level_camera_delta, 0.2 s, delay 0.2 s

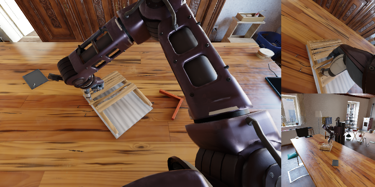R -205 418 311, -16 97 -18, 16 21 97, 20, tips 13 17 104, 13 63 106, 5 36 63, -8 34 55, -18 33 50. Base. Head -24 53. Camera 546, 0 80 60, 100 0 0

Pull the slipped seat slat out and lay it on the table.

R493501495497465495480t505544478i507456475m500500497r500500497l500500498 B500500500
